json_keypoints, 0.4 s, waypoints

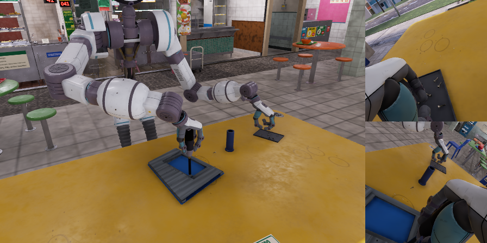R 715 37 921, -3 -2 -100, -26 97 -1, 24, tips 22 30 153, 35 72 154, 9 77 154. L 532 614 790, 8 -9 -99, -83 -56 -2, 0, tips 24 -43 133, 27 -73 136, 9 -54 93. Base. Camera 1529 -368 1458, -83 38 -42, 43 90 -3
{"right": {"points": [718.1, 39.2, 1041.3, 720.6, 16.1, 921.5, 709.2, 58.4, 921.1], "thumb": [21.8, 30.3, 152.8], "index": [35.0, 72.2, 154.4], "middle": [9.1, 76.8, 153.6]}, "left": {"points": [522.6, 625.0, 909.3, 523.9, 608.3, 790.0, 540.6, 619.6, 790.3], "thumb": [23.7, -43.1, 133.4], "index": [27.0, -73.2, 135.7], "middle": [8.8, -54.2, 93.2]}, "base": [0.0, 0.0, 0.000]}

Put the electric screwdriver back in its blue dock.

{"right": {"points": [718.1, 39.2, 1040.3, 718.6, 23.5, 920.5, 711.2, 51.0, 920.2], "thumb": [25.4, 62.4, 142.7], "index": [31.8, 59.2, 149.4], "middle": [7.4, 61.3, 146.6]}, "left": {"points": [522.3, 625.0, 909.4, 523.8, 608.3, 790.2, 540.3, 619.5, 790.5], "thumb": [24.0, -43.5, 134.1], "middle": [8.8, -54.3, 93.4]}, "base": [0.1, 0.0, 0.000]}
